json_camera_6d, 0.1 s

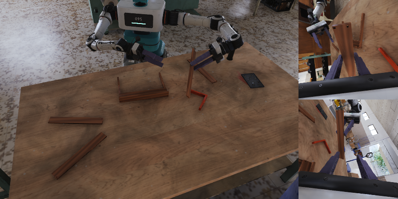R 64 -212 1196, 88 42 -20, -10 -25 -96, 62. L 259 -194 1224, -84 48 28, 48 39 79, 41. Base. Camera 1693, 0 -71 -70
{"right": {"position": [0.064, -0.212, 1.196], "rotation": [0.460, -0.869, 0.181, -0.101, -0.253, -0.962], "gripper": 0.062}, "left": {"position": [0.259, -0.194, 1.224], "rotation": [-0.265, -0.788, 0.555, 0.481, 0.391, 0.785], "gripper": 0.041}, "base": [0.000, 0.000, 0.000]}

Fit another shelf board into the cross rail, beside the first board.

{"right": {"position": [0.066, -0.210, 1.195], "rotation": [0.467, -0.865, 0.182, -0.111, -0.262, -0.959], "gripper": 0.062}, "left": {"position": [0.223, -0.215, 1.214], "rotation": [-0.259, -0.846, 0.467, 0.354, 0.367, 0.860], "gripper": 0.031}, "base": [0.000, 0.000, 0.000]}
